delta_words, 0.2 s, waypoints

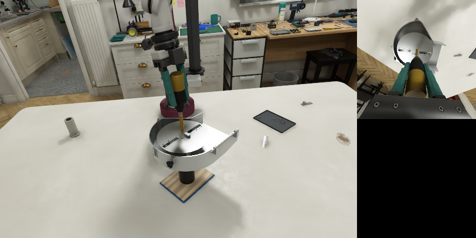R -25 306 555, 14 98 -16, 76 0 65, 36. Camera 613, -5 56 83, 100 9 0

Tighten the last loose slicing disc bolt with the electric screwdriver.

R right 2 down 1 tipaway 0 close 36
